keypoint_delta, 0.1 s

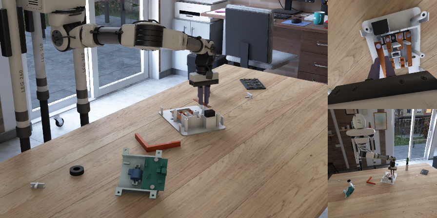R 162 694 1807, 1 100 -4, -92 0 -39, 15. Base. Camera 779, 0 37 93, 100 0 0

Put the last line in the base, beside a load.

R500509499487500494515500506 B500500500
